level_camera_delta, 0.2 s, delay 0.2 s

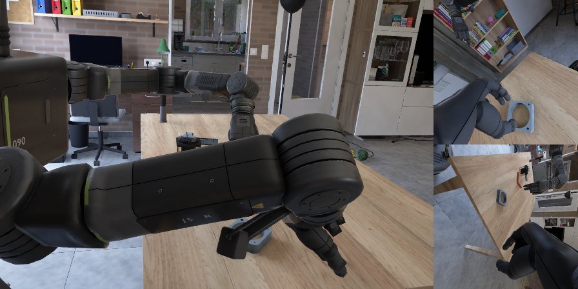R 169 285 406, 58 81 7, -25 10 96, 11, tips 15 29 125, 15 66 125, 6 43 74, -10 40 66, -21 39 60. L 68 340 879, 0 100 -1, -2 1 100, 37, tips 15 -21 125, 24 -73 125, 6 -73 125, -10 -41 66, -21 -39 59. Base. Camera 536, 2 31 95, 100 -5 0

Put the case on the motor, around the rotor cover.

R500500500500500500501t500500500i500500500m500500500r500500500l500500500 L498523487500535500501t500500500i500500500m500500500r500500500l501500500 B500500500
